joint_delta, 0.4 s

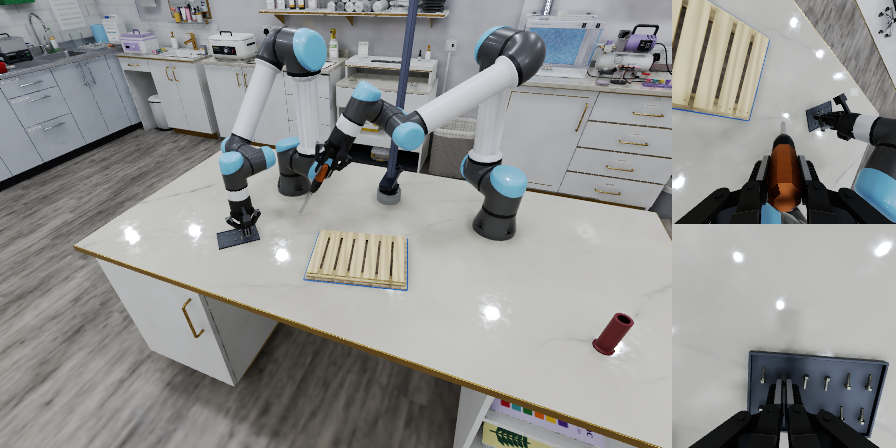R joints -20 2 141 143 90 111, 433 -417 32, 0 0 -100, 75 -66 0, 2. L joints 53 5 110 145 87 -96, 302 -151 263, 25 -43 -87, 44 -75 50, 29. Camera 1223 292 805, -73 -32 -60, -39 92 -3

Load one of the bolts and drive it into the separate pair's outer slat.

R498459475407474445498 L500499500501500500481
